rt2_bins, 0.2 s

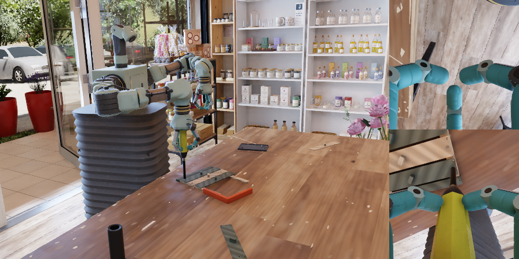R 440 -349 143, -2 1 -100, -97 -25 2, 25, tips 0 -22 132, 18 7 132, -16 12 132. L 369 295 173, 0 0 -100, -88 -47 0, 15, tips 0 15 132, 13 -8 133, -14 -8 133. Base. Camera 879 -1700 592, -27 93 -25, 96 27 -3

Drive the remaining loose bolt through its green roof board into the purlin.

0 129 127 127 128 128 128 236 128 128 128 128 128 128 128 128 128 128 128 128 128 128 128 228 128 128 128 128 128 128 128 128 128 128 128 128
